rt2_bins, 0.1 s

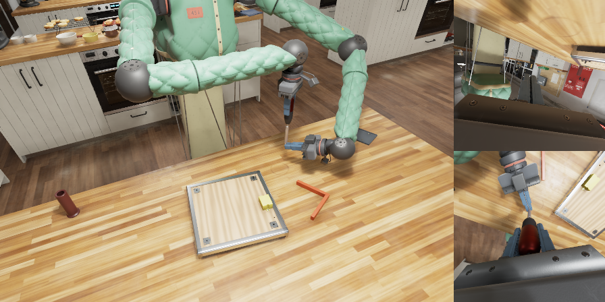R 630 148 277, 0 0 -100, 60 -80 0, 32. L 638 155 107, -74 -62 -25, 65 -76 0, 2. Base. Camera 1390 -357 821, -74 24 -63, 36 93 -7

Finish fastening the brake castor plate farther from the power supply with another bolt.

0 128 128 128 127 129 130 254 128 128 128 128 128 128 255 128 128 128
